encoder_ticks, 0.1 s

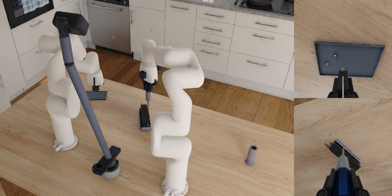R joints 21 14 22 101 -5 66 59, 465 23 226, 0 1 -100, -25 -97 -1, 29. L joints -2 11 -10 139 -3 21 -158, 512 428 60, 15 8 -99, -51 86 -1, 2. Camera -847 -647 1240, 71 37 -60, 46 -89 0
2285,2202,2302,3203,1989,2796,2724,29,2026,2172,1939,3624,2011,2291,254,2

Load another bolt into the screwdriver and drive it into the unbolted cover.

2285,2203,2302,3202,1989,2797,2724,0,2014,2151,1969,3620,2086,2333,236,0
